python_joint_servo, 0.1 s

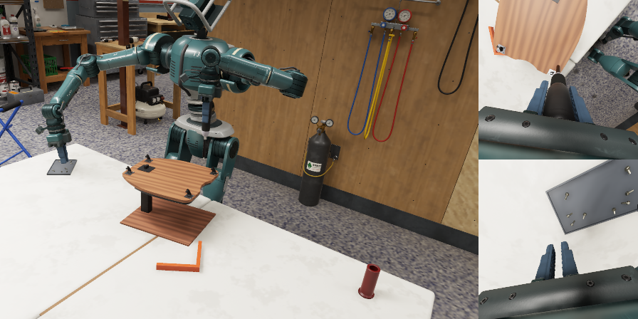R joints 71 49 -101 68 -80 59 74, 507 -326 76, -1 21 -98, -85 -51 -10, 12. L joints 99 69 -81 122 -78 103 -12, 363 286 387, 1 0 -100, -92 -40 -1, 35. Torso joints 482. Base. Camera 1405 1003 808, -80 -44 -41, -52 85 10
right.servo_j([1.239, 0.849, -1.764, 1.195, -1.391, 1.028, 1.286])
right.gripper.move(0.012)
left.servo_j([1.736, 1.202, -1.408, 2.127, -1.354, 1.801, -0.201])
left.gripper.move(0.035)
torso.move(0.482)
base.move(0.000, 0.000, 0.000)

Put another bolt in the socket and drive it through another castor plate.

right.servo_j([1.245, 0.818, -1.815, 1.126, -1.468, 1.023, 1.593])
left.servo_j([1.715, 1.302, -1.402, 2.137, -1.374, 1.805, -0.294])
left.gripper.move(0.020)
